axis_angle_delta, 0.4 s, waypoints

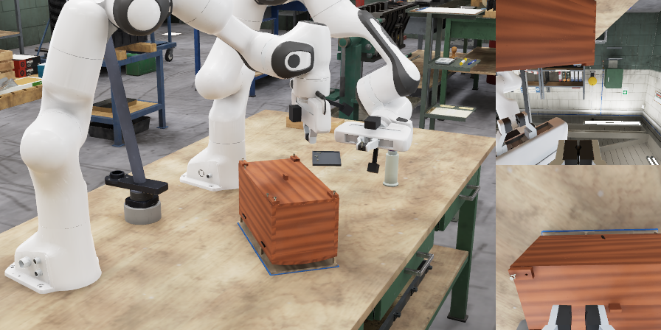R 438 130 257, -1 0 -100, 67 -74 0, 11. L 545 225 221, -3 -99 -15, 100 -3 0, 2. Camera 1131 -1455 757, -46 83 -32, 88 48 -1

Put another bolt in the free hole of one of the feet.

right position: 7.5 6.0 1.1; rotation: 0.01 -0.01 1.00 37.0
left position: 0.0 0.0 0.0; rotation: -0.73 -0.15 -0.67 0.1; gripper: 0.0
